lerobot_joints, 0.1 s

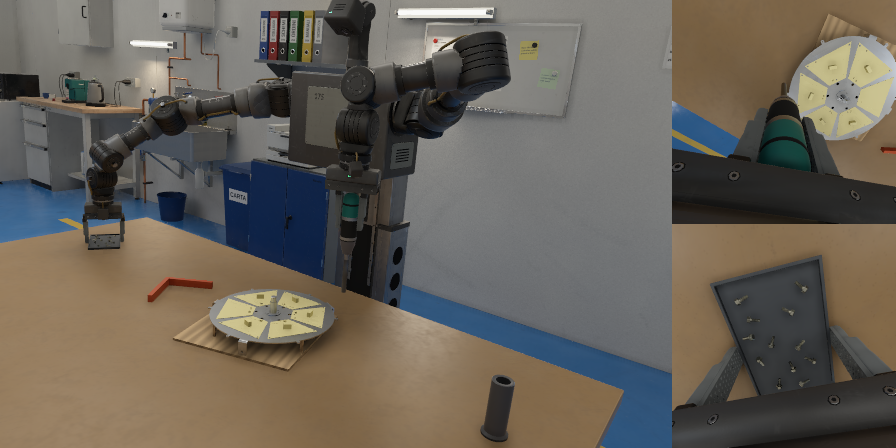R joints 73 56 -123 45 -47 23 32, 454 -681 774, 0 0 -100, -85 52 0, 96. L joints 118 44 -118 125 -72 12 13, 441 298 1047, 0 0 -100, 42 -91 0, 36. Torso joints 786. Base. Camera 1362 953 1353, -77 -58 -26, -61 79 7
{"right_j1.pos": 72.8, "right_j2.pos": 56.4, "right_j3.pos": -122.7, "right_j4.pos": 45.1, "right_j5.pos": -46.9, "right_j6.pos": 23.3, "right_j7.pos": 32.0, "right_grip.pos": 87, "left_j1.pos": 118.2, "left_j2.pos": 43.8, "left_j3.pos": -118.5, "left_j4.pos": 124.8, "left_j5.pos": -72.0, "left_j6.pos": 11.8, "left_j7.pos": 12.7, "left_grip.pos": 32, "t1.pos": 785.7, "forward.pos": 0.0, "left.pos": 0.0, "turn_left.pos": 0.0}

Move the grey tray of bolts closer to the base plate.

{"right_j1.pos": 76.9, "right_j2.pos": 59.3, "right_j3.pos": -122.3, "right_j4.pos": 50.4, "right_j5.pos": -50.0, "right_j6.pos": 20.2, "right_j7.pos": 31.7, "right_grip.pos": 83, "left_j1.pos": 118.4, "left_j2.pos": 44.0, "left_j3.pos": -118.5, "left_j4.pos": 125.3, "left_j5.pos": -72.3, "left_j6.pos": 11.7, "left_j7.pos": 12.9, "left_grip.pos": 0, "t1.pos": 786.1, "forward.pos": 0.1, "left.pos": 0.0, "turn_left.pos": 0.0}
